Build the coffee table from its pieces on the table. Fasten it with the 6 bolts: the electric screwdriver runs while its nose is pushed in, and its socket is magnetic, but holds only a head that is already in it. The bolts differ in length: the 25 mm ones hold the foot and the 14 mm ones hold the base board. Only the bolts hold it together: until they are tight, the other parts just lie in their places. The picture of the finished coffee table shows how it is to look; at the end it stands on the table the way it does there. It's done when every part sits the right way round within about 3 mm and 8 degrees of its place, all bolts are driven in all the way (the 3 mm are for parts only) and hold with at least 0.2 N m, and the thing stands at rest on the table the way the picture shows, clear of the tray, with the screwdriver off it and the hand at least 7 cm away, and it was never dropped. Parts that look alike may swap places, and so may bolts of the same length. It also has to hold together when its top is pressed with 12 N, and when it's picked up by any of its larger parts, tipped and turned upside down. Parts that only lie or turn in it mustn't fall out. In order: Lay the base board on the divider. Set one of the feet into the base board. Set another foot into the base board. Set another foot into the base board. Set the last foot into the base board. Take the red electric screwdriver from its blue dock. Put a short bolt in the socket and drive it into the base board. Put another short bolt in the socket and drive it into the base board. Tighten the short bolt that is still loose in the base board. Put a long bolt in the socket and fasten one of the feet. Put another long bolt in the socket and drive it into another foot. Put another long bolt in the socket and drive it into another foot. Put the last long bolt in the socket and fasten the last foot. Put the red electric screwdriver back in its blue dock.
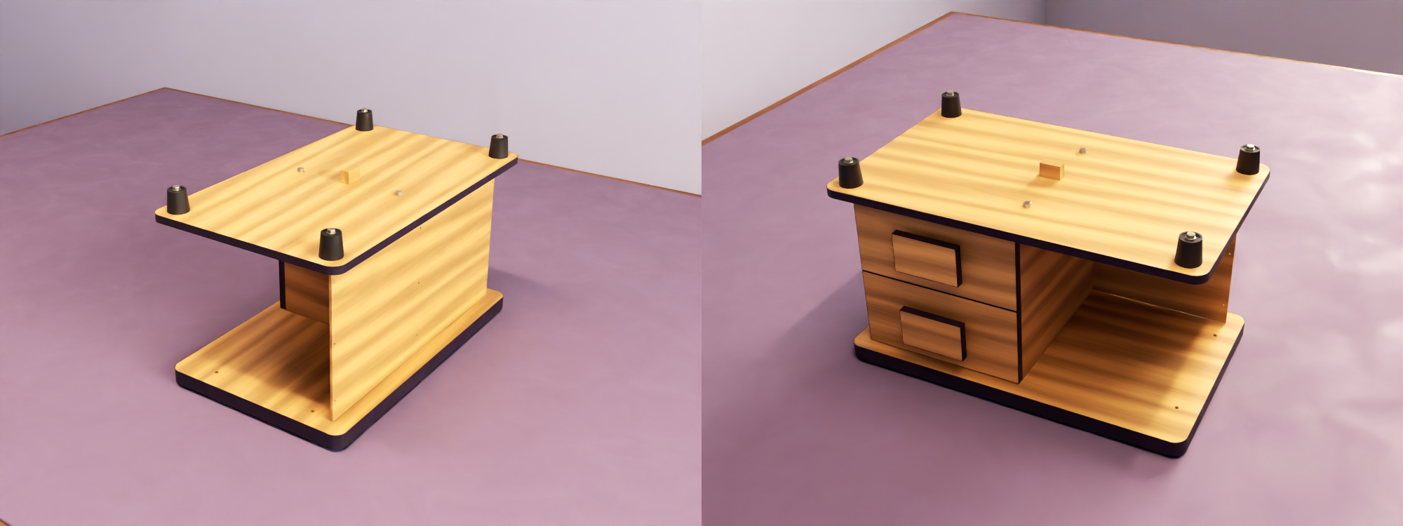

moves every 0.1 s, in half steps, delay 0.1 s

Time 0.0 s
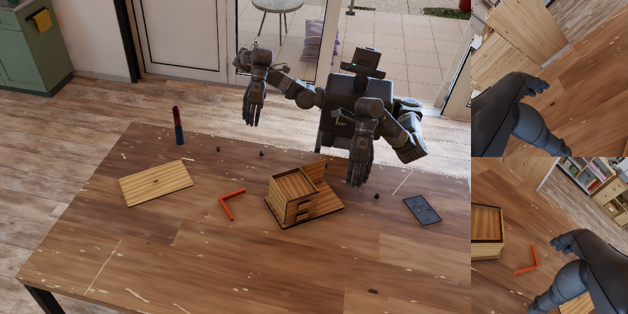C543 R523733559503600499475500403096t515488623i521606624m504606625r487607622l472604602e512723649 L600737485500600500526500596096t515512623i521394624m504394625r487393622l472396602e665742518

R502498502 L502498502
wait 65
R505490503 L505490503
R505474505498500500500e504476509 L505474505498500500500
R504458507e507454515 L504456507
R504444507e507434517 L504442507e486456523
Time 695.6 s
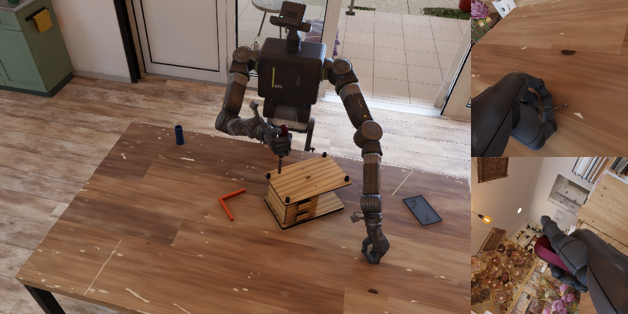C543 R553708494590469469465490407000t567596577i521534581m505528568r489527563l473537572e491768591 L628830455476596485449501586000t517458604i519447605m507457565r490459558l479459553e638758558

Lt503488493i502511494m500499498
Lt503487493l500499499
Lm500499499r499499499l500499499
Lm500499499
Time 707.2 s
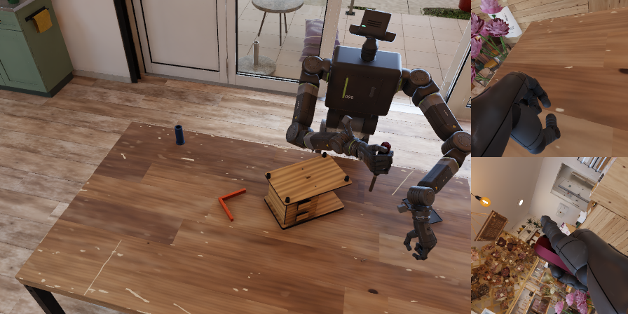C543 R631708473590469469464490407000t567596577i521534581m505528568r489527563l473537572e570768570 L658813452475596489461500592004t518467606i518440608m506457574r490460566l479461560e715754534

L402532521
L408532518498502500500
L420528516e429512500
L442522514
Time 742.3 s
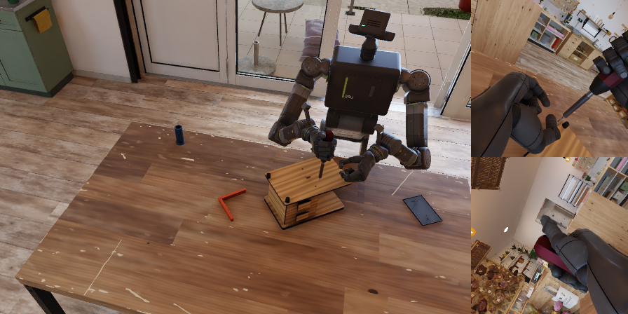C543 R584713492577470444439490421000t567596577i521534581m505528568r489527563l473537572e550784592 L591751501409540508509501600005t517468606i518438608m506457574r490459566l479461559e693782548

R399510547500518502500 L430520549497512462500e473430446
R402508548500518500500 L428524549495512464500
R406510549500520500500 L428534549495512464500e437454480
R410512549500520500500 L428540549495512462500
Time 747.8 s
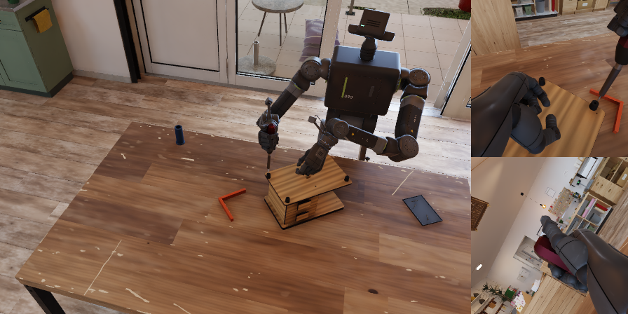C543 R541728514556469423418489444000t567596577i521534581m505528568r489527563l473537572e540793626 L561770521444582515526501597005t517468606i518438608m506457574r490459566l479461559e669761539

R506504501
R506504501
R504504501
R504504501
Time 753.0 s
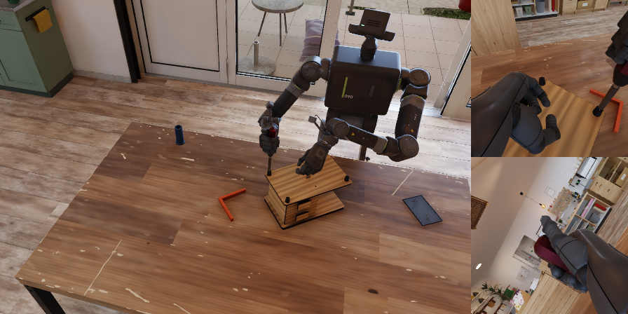C543 R543735518556470423418489444000t567596577i521534581m505528568r489527563l473537572e542796633 L561770521444582515526501597005t517468606i518438608m506457574r490459566l479461559e668761539

R502506500
hold
hold
hold
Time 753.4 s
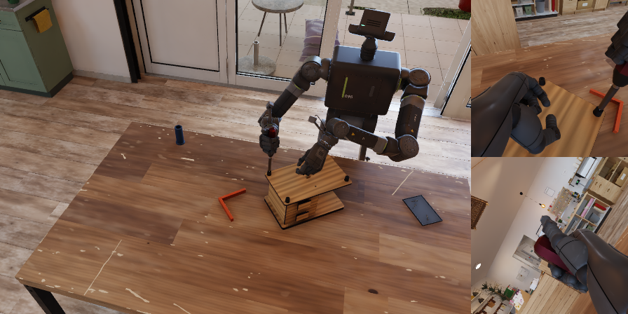C543 R543735518556470423418490444000t567596577i521534581m505528568r489527563l473537572e543796633 L561770521444582515526501597005t517468606i518438608m506457574r490459566l479461559e668761539

hold
R500506500
hold
hold
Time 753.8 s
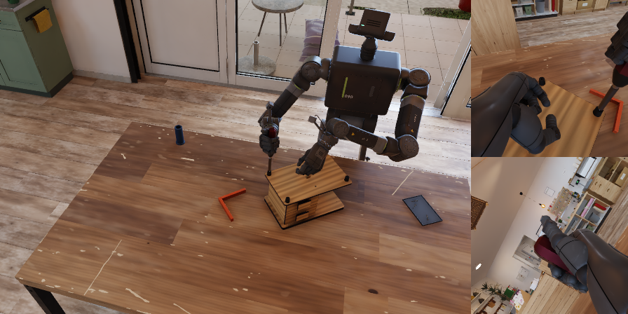C543 R543735518556469423418490444000t567596577i521534581m505528568r489527563l473537572e543796633 L561770521444582515526501597005t517468606i518438608m506457574r490459566l479461559e668761539

hold
R502506500
hold
hold
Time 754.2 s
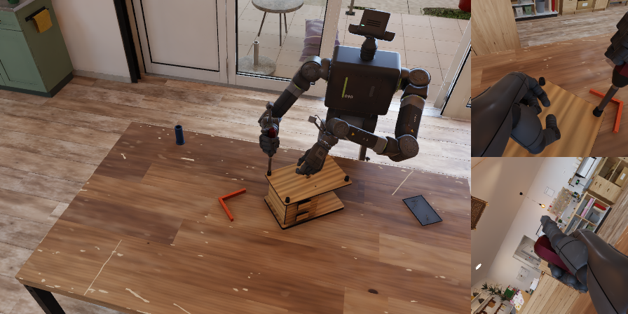C543 R543736518556469423418490444000t567596577i521534581m505528568r489527563l473537572e543796633 L561770521444582515526501597005t517468606i518438608m506457574r490459566l479461559e668761539

hold
hold
R502506500
hold
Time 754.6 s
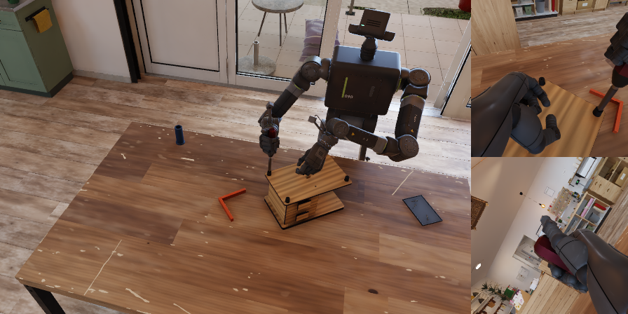C543 R543736518556469423418490444000t567596577i521534581m505528568r489527563l473537572e543796633 L561770521444582515526501597005t517468606i518438608m506457574r490459566l479461559e668761539

hold
hold
R500506500
hold
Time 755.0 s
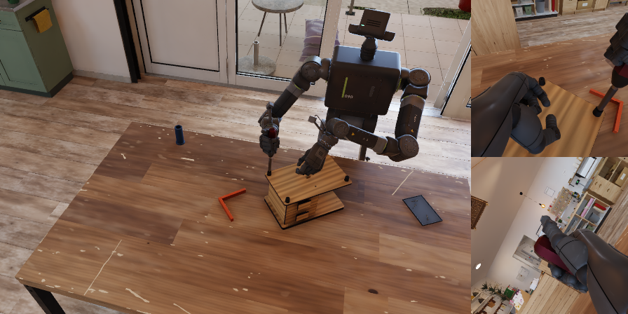C543 R543736518556469423418490444000t567596577i521534581m505528568r489527563l473537572e543796633 L561770521444582515526501597005t517468606i518438608m506457574r490459566l479461559e668761539

R502506500
R502506500
hold
hold
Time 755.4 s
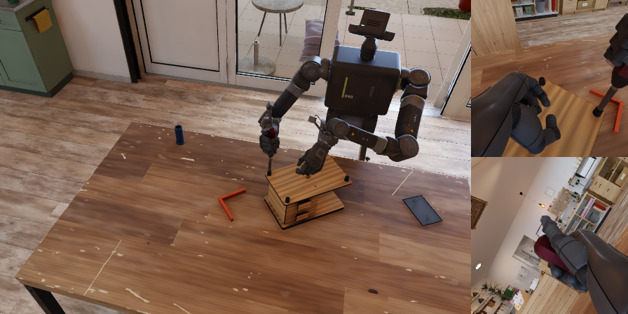C543 R543736518556469423418490444000t567596577i521534581m505528568r489527563l473537572e543796633 L561770521444582515526501597005t517468606i518438608m506457574r490459566l479461559e668761539

hold
R500506500
hold
R502506500
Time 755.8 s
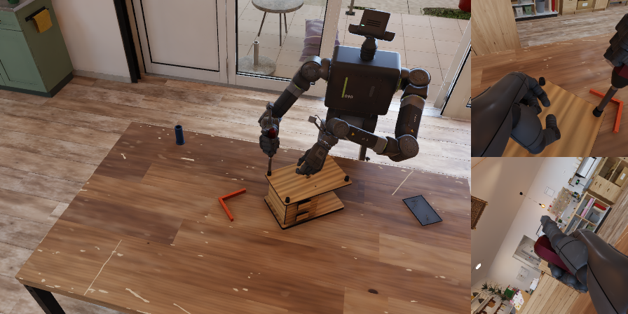C543 R543736518556469423418490444000t567596577i521534581m505528568r489527563l473537572e543796633 L561770521444582515526501597005t517468606i518438608m506457574r490459566l479461559e668761539

R502506500
hold
hold
hold
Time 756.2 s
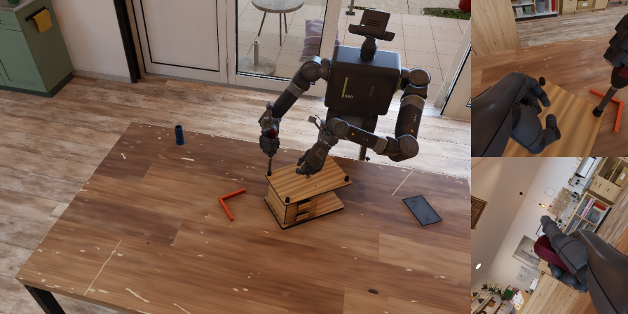C543 R543736518556469423418490444000t567596577i521534581m505528568r489527563l473537572e543796633 L561770521444582515526501597005t517468606i518438608m506457574r490459566l479461559e668761539

R502506500
hold
hold
R500506500
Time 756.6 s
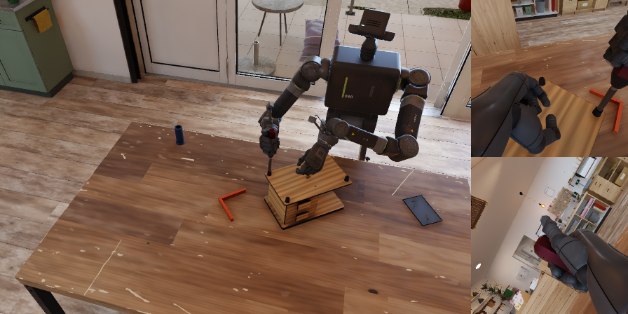C543 R543736518556469423418490444000t567596577i521534581m505528568r489527563l473537572e543796633 L561770521444582515526501597005t517468606i518438608m506457574r490459566l479461559e668761539

hold
hold
R502506500
hold
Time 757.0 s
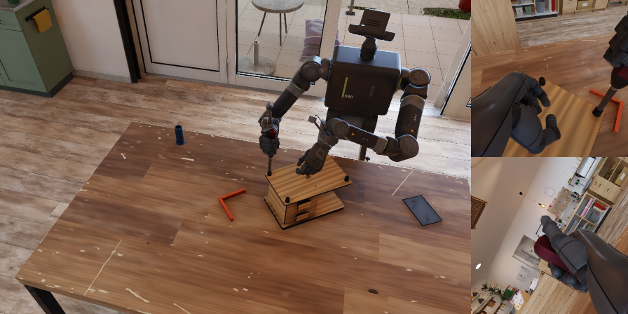C543 R543737518556469423418490444000t567596577i521534581m505528568r489527563l473537572e543796633 L561770521444582515526501597005t517468606i518438608m506457574r490459566l479461559e668761539

hold
R502506500
hold
hold
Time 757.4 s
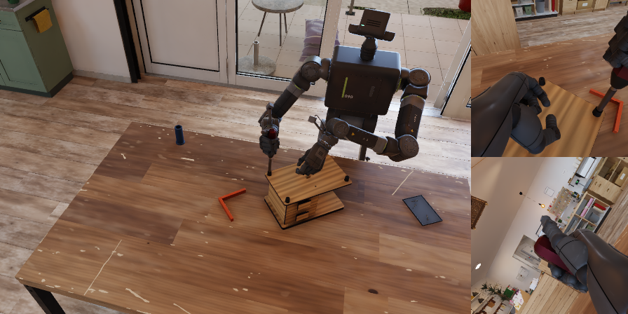C543 R543737518556469423418490444000t567596577i521534581m505528568r489527563l473537572e543796633 L561770521444582515526501597005t517468606i518438608m506457574r490459566l479461559e668761539

R500506500
hold
hold
R502506500
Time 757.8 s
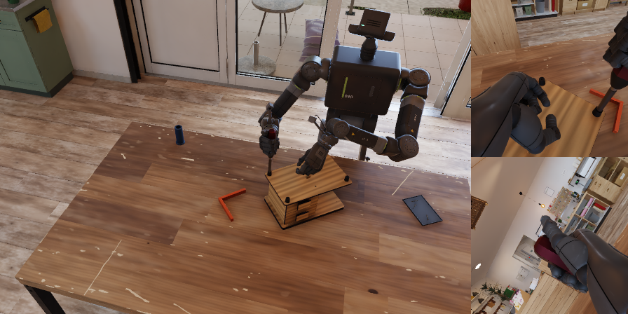C543 R543737518556469423418490444000t567596577i521534581m505528568r489527563l473537572e543796633 L561770521444582515526501597005t517468606i518438608m506457574r490459566l479461559e668761539

hold
hold
R500508500l500500497
hold
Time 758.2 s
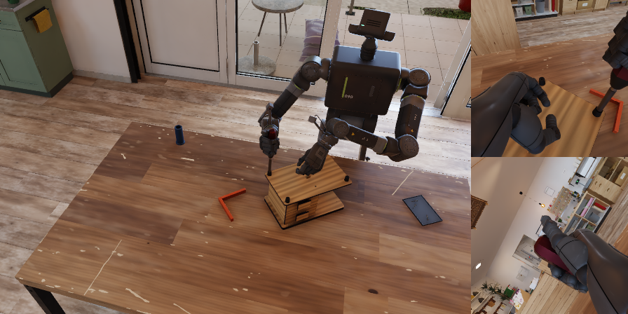C543 R543737518556469423418490444000t567596577i521534581m505528568r489527562l473537572e543796633 L561770521444582515526501597005t517468606i518438608m506457574r490459566l479461559e668761539

hold
hold
hold
hold
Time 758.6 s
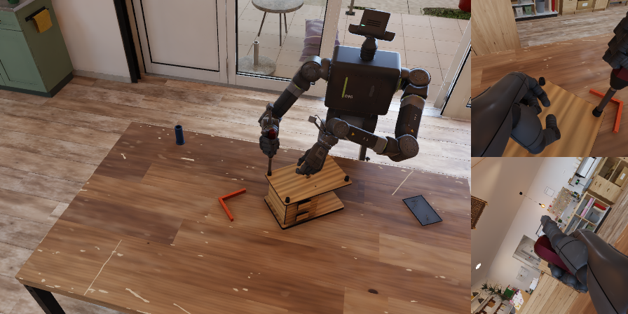C543 R543737518556469423418490444000t567596577i521534581m505528568r489527562l473537572e543796633 L561770521444582515526501597005t517468606i518438608m506457574r490459566l479461559e668761539

Re584542463
hold
hold
hold
